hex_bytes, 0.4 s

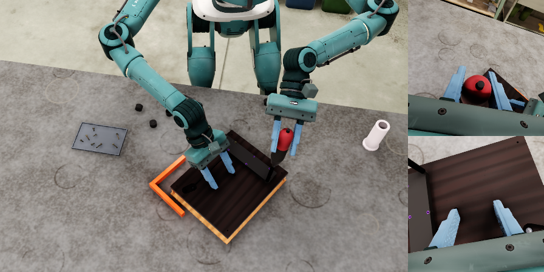R 53 1004 514, 42 80 -43, -71 0 -70, 56. L 188 825 495, -18 53 -83, -98 -8 17, 34. Base. Camera 1830, 0 84 54, 100 0 0

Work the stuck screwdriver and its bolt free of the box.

8008008008008008007D78017FE7FB800800800E9A800800800
